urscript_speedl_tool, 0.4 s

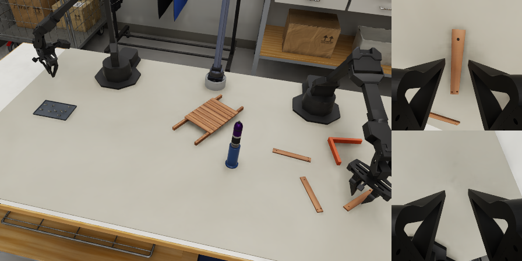R -634 846 1253, 0 100 0, -66 0 75, 36. L 574 850 606, 0 100 -1, -52 1 85, 36. Camera 887, 3 69 73, 100 -4 0

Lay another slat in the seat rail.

speedl(in_tool([0.000, 0.000, 0.000, 0.00, 0.00, 0.00]), a=5) # right
rq_move(118) # right
speedl(in_tool([0.001, -0.004, 0.053, 0.00, 0.00, -0.01]), a=5) # left
rq_move(116) # left
